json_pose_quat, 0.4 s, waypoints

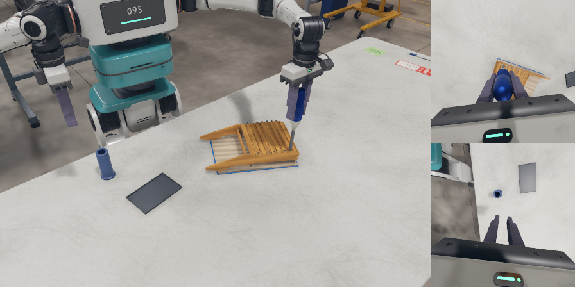R 369 -290 271, 0 0 -100, 100 0 0, 22. L 595 313 214, 1 0 -100, 10 -100 0, 37. Base. Camera 1227 -339 809, -67 39 -63, 51 86 0
{"right": {"position": [0.369, -0.290, 0.271], "rotation": [0.001, 0.707, 0.707, 0.000], "gripper": 0.022}, "left": {"position": [0.595, 0.313, 0.214], "rotation": [0.001, -0.999, -0.048, -0.005], "gripper": 0.037}, "base": [0.000, 0.000, 0.000]}

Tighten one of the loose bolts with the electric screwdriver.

{"right": {"position": [0.368, -0.290, 0.271]}, "left": {"position": [0.586, 0.316, 0.217], "rotation": [0.001, -0.999, -0.044, -0.005], "gripper": 0.027}}
